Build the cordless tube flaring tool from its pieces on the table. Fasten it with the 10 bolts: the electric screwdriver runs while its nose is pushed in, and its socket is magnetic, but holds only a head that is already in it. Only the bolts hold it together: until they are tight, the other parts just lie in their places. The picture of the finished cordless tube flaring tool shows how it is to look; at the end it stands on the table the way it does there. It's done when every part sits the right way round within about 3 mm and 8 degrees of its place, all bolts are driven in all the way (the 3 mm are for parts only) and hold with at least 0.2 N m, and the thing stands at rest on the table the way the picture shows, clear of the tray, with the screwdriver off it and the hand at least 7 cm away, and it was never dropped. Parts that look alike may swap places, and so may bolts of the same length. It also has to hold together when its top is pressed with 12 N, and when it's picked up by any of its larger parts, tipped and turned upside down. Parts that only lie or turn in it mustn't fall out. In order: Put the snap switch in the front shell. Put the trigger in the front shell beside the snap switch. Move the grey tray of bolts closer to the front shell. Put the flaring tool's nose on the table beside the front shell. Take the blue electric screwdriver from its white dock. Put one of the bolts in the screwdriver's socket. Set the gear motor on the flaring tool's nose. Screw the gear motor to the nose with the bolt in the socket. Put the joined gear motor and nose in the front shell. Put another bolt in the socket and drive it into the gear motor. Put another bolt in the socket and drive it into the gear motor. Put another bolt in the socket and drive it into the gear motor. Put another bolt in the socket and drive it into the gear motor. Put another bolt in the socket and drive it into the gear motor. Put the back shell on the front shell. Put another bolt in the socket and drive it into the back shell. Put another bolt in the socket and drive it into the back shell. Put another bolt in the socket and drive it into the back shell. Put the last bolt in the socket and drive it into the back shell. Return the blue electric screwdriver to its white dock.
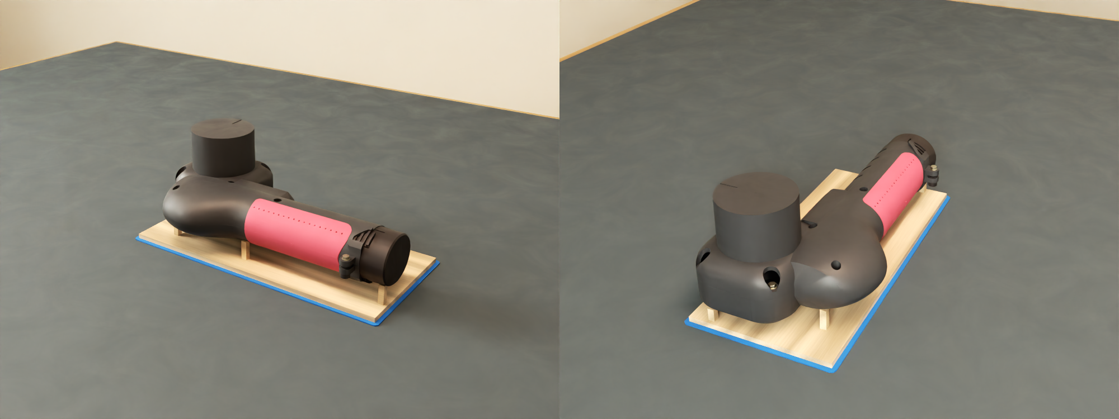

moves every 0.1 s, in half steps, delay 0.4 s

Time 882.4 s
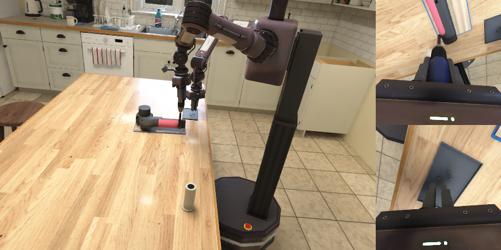C529 R525675613500600500412500453010e555554658 L505634551511599495544500590032e511528491

hold
hold
hold
L504514497
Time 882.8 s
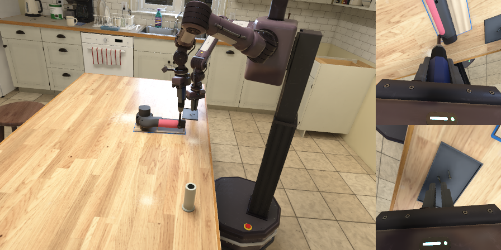C529 R525675613500600500412500453010e555554657 L505634551511599495544499590032e511528491

hold
L502516498
hold
hold
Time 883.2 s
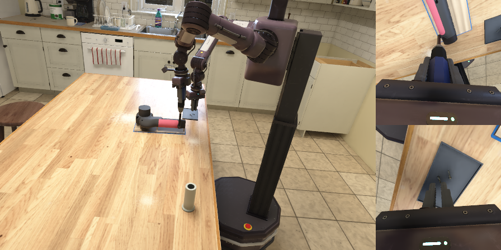C529 R525675613500600500412500453010e555554657 L505634551511599495543499590032e511528491

hold
hold
hold
L501514496
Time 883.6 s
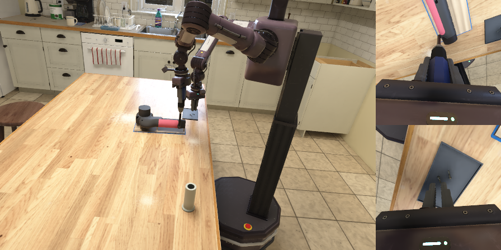C529 R525675613500600500412500453010e555554657 L505634551511599495544500590032e511528492

hold
hold
L504514497
hold
hold
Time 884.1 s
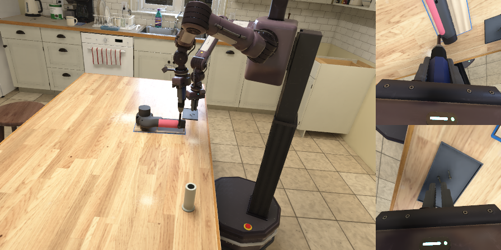C529 R525675613500600500412500453010e555554657 L505634551511599495544499590032e511528491

Le485676450
hold
L498514490
L498516488
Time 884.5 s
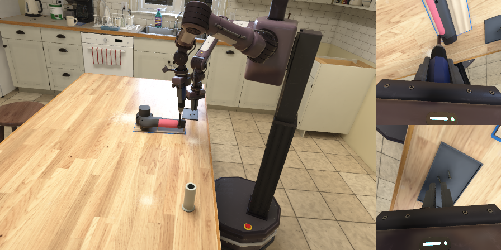C529 R525675613500600500412500453010e555554657 L505634551511599495544500590032e511528491

L503514495
hold
hold
hold
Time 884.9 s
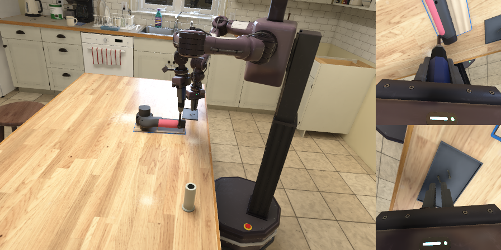C529 R525675613500600500412500453010e556554658 L505634551511599495545499590032e509549486

hold
hold
hold
hold
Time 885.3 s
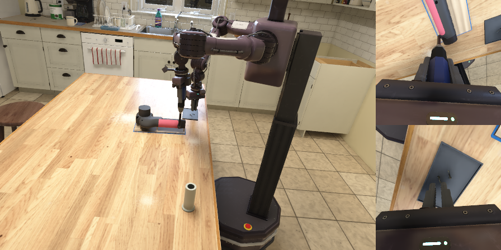C529 R525675613500600500412500453010e556554658 L505634551511599495544500590032e509550485

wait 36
L503512495
L503502495
L503490495e500484502
L503474495e501470504
L503462493e504464501
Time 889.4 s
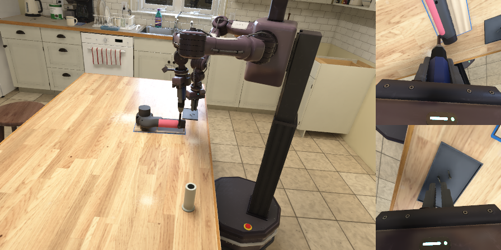C529 R525675613500600500412500453010e556554658 L505634551511599495544500590032e509550485

L503446491e508454499
L505442491500500500500e511450494
L505452493
L503468495e506474501
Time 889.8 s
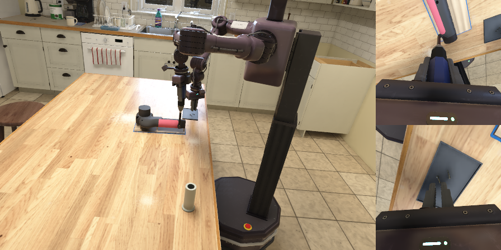C529 R525675613500600500412500453010e556554658 L505631550511599495544499590032e510547484

L502482498
hold
hold
hold
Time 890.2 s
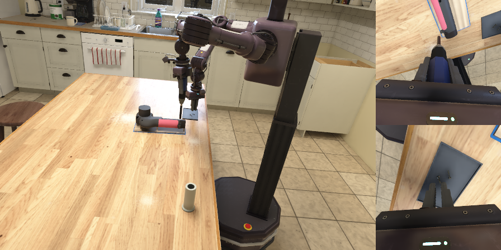C529 R525675612500600500412500453010e556554658 L505620548511599495544500590032e512537482

hold
hold
hold
hold
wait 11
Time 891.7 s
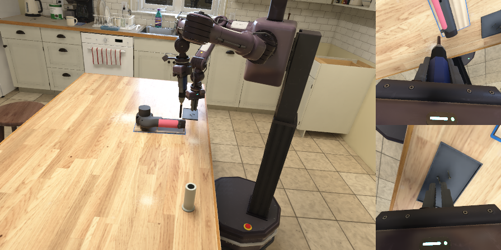C529 R525675612500600500412500453010e556554658 L505619548511599495544499590032e513535482

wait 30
R502500502500498500500
R502508500500486500500
R500518498500476500500
R500522498500472500500
R498520500500474502500
R500516500500484502500
R502512502
R502506502
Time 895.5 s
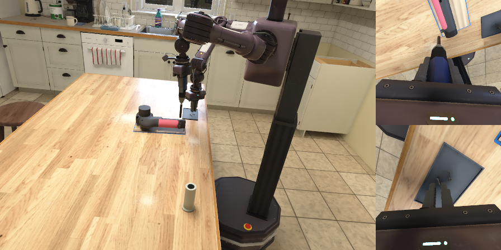C529 R525677612500600500417500444010e555555656 L505619548511599495544500590032e513535482

R502502502
R502502502500500500490
hold
hold
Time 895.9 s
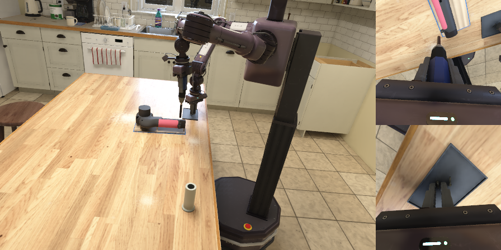C529 R524681612500600500425500434010e553557654 L505619548511599495544499590032e513535482

hold
hold
hold
hold
hold
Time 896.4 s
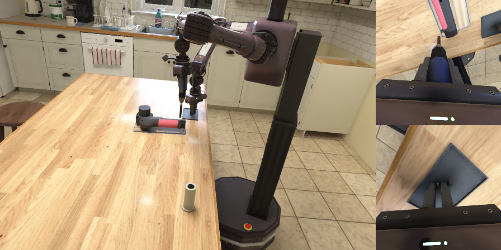C529 R524681612500600500425500434005e553557654 L505619548511599495544499590032e513535482

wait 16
R504496501 L499496508
R504482501 L494492521504502497500e497484519
R498464498494506503500 L485488539509504494500e497468529
R488452492484520511500 L474480561513506492500e496458545
R479456485471532517500 L465476579517508491500e494460556
R473470483459540522500 L459476587519508491500
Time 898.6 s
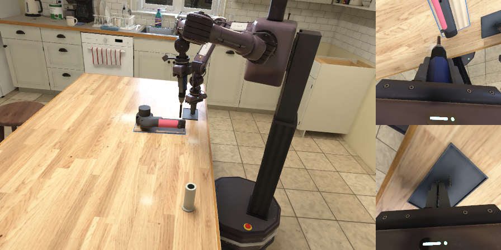C529 R525681612500600500425500434002e554557654 L505619548511599495544499590032e513535482

R468480481451546521500 L458480585521508490500
R466482478444548518500 L465486575519506491500
R466480478442546514500 L473498556513504494500
R468480477439544511500 L488516526508502497500
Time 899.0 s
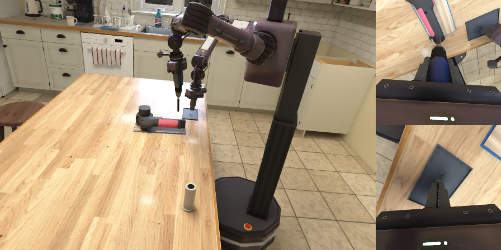C529 R522673610492599489417487446002e559553663 L499616561517598504548488587032e512528491

R468478477437542509500 L499522504e494510513
R468478477436538505500 L502512498
R468478479433532502500
R468476481431528500500
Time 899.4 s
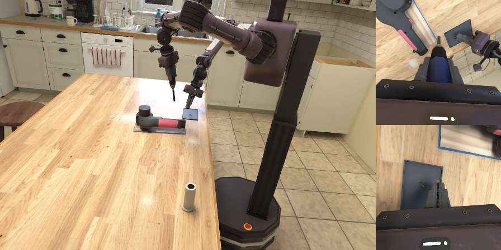C529 R514669606470586458408462489002e575561678 L490614577525596515551474582032e508529502

R468476481429524499500
R470476479428518495500
R469480473436514495500
R464490460459508497500
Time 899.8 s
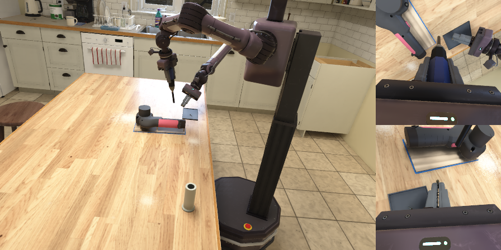C529 R506664601451558434413466534002e586575683 L489618578525595516551473582032e508530503

R463500452477504498500
R470502459
R483502475
R494500489 L504496499
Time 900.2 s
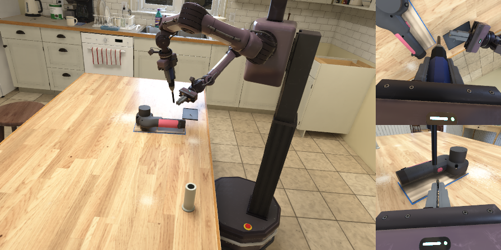C529 R499659597442521421419494558002e590591677 L489618578525595516551473582032e508530503

hold
hold
hold
hold
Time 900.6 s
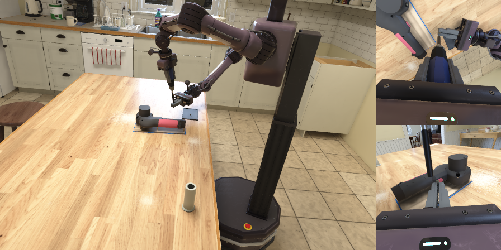C529 R492659588441514421420501560002e586598670 L489618578525595516551473582032e508530503

hold
hold
hold
hold
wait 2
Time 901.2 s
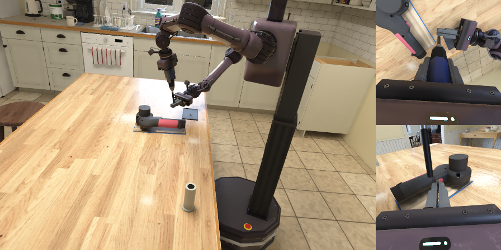C529 R492659588441514421420500560002e586598669 L489618578525595516551473582032e508530503

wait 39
L500498500
L492500503
L487504506502502500500
L489506504
L492508501500500500500
R504496499 L498506500
L502502500
L502500502
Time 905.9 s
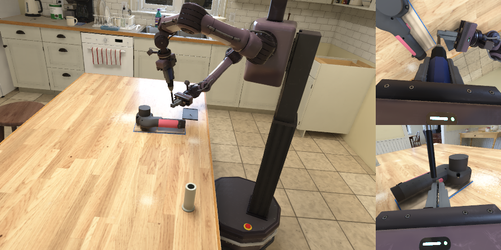C529 R492659588441514421420500560002e586598669 L488619579525595516551472581032e507531504

hold
L504500501
L506500501
hold
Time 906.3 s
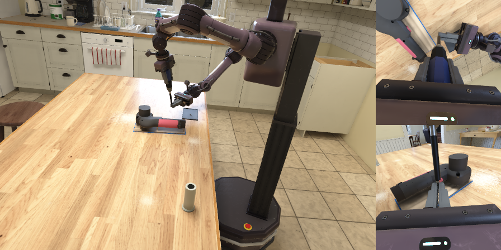C529 R492660588441514421420501560002e586598670 L486620579526595516551472581032e507532506

L503500504
L504500501
L506500501
L506500501
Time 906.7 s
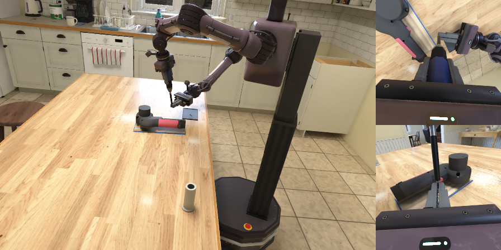C529 R492660588441515421420501560002e586598670 L486620580526595516551472581032e507532506

L505498505498500502500
L511496514493500505500
L516494522486492511500
L521494527479466510500
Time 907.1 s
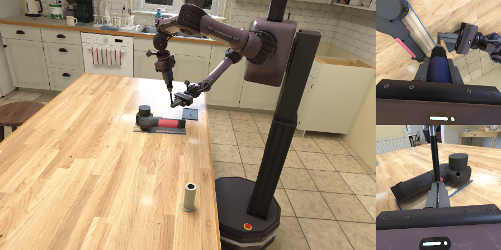C529 R492660588441515421420501560002e586598670 L487620580526595516551473581032e507532506

L521496525477440508500
L520498523479428510500e504492544
L518500521481426509500
L510500512489428506500e499506518
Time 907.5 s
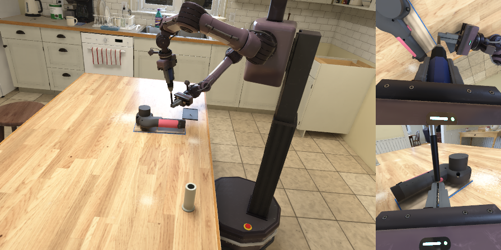C529 R492660588441515421420501560002e586598670 L488620582521597510550481584032e507530511

L505500505498428502500e499504494
L500498500502428500500e497502484
L500498500502430500500
L500500500500430500500
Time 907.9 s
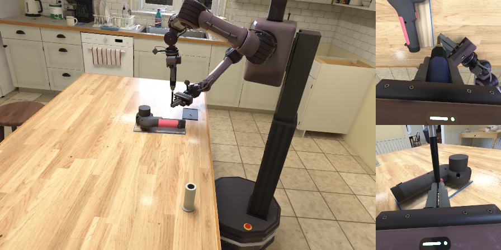C529 R492659588441514421420500560001e586598669 L492619588512599501503499600032e508529519

L502500500500428500500
L502498500500428502500e495516483
L502498498500430502500
L502498500502430500500e501502494
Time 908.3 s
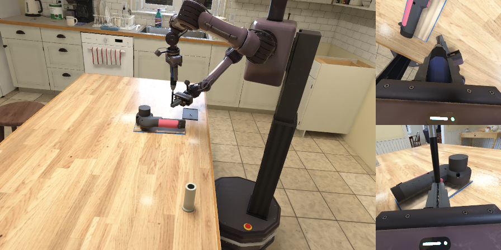C529 R492659588441514421420500560001e586597669 L492619589510599506451500587032e507530516

L502500500500438500500e504492499
R500496500498500502500 L502498500500474500500
L502498500500506500500
L502500498500512500500
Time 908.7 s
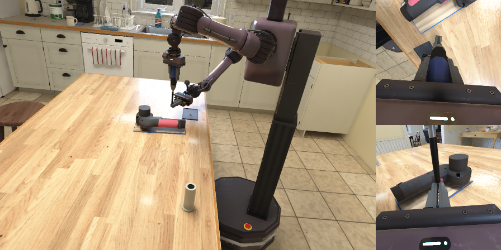C529 R492659588441514421420500560002e586597669 L492619589505599510413499549032e506534512

hold
hold
L504498499
hold
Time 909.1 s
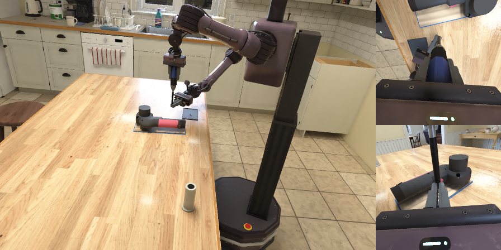C529 R492659588441513420420500560002e586598669 L492619589502599511404499527032e506532511

hold
hold
hold
hold
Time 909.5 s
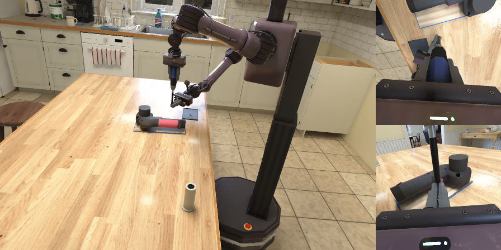C529 R492659588441513421420500560001e586598669 L492619589503599511404499529032e506532511

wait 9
R504496499500500500500
hold
hold
hold
hold
hold
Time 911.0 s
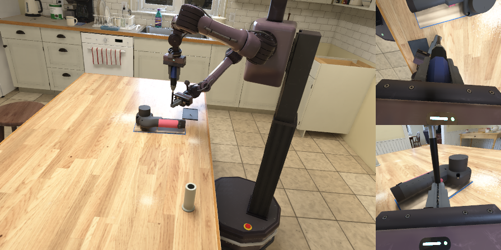C529 R492659588441514421420500560001e586598669 L492619589503599511404499529032e506532511

hold
hold
hold
hold
hold
hold
R502498500
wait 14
R502498498500500500514
R502498498500500500509
hold
R502498500
hold
hold
hold
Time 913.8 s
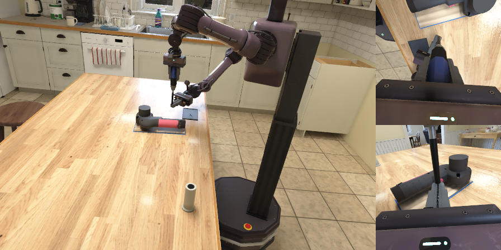C529 R492659588441514421420500560001e586598669 L492620589503599511404499529032e506532511

R502500500500500500505
hold
hold
hold
hold
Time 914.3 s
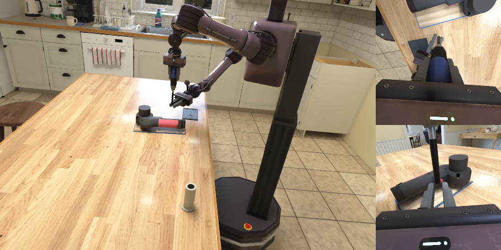C529 R492659588441513421420500560015e586598669 L492620589503599511404499529032e506532511

L502490498
L502480498
L504472499
L504468499
L502474498
L502486498
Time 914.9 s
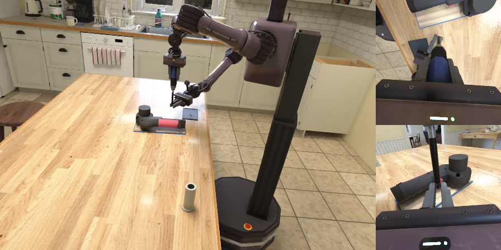C529 R492659588441513421420500560010e586598669 L492619589503599511404499529032e507532511

hold
L502496500
hold
hold
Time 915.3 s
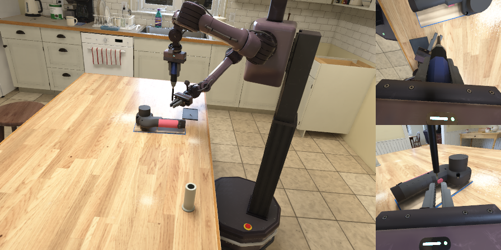C529 R492659588441513421420500560010e586598669 L492614589503599511404499529032e507530511

hold
hold
hold
hold
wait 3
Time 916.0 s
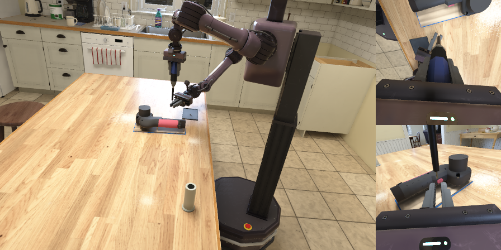C529 R492659588441513421420500560010e586598669 L492614589503599511404499529032e507530511

hold
hold
hold
hold
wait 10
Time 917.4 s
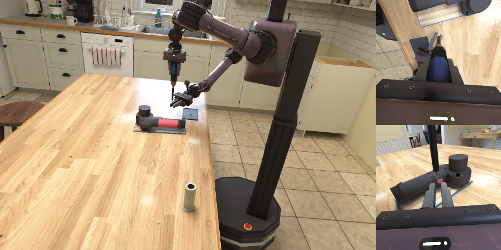C529 R492659588441513421420500560010e586598669 L492614589503599511404499529032e507530511

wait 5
R509496506 L493494495
R518494519502500498500 L478490492e503488508
R527498524502504479500 L457484487e508474511
R530504519501508451500 L434478485
R533510514502514433500 L419478480e504490522
